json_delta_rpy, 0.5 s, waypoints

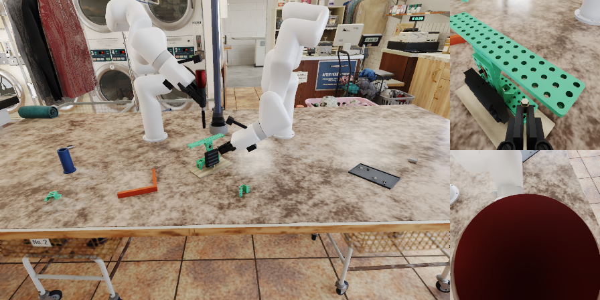R 373 -52 298, 11 70 -71, 99 -14 1, 29. L 347 36 69, -10 -86 -50, -99 11 1, 3. Camera 1271 55 525, -89 -2 -45, 0 100 -3

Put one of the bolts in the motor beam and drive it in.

{"right": {"position": {"x": -0.3, "y": -1.3, "z": 16.8}, "rotation": {"roll": 0.1, "pitch": 0.0, "yaw": 0.0}, "grip": 0.00}, "left": {"position": {"x": 49.3, "y": 28.6, "z": 21.7}, "rotation": {"roll": -4.5, "pitch": -0.2, "yaw": 2.5}, "grip": 0.00}}
